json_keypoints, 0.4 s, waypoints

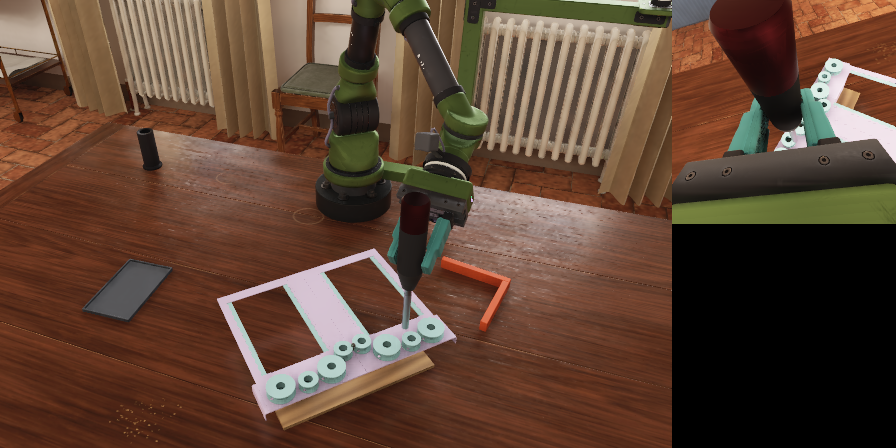R 427 233 985, 85 -11 -51, -12 -99 1, 38. Camera 1028 359 1478, -76 -30 -58, -35 93 -1
{"arm": {"points": [325.0, 245.9, 1046.6, 430.8, 261.7, 985.0, 423.9, 204.6, 985.4]}}

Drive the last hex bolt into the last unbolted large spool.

{"arm": {"points": [361.9, 201.4, 1047.7, 467.6, 209.5, 986.6, 460.7, 162.4, 986.9]}}
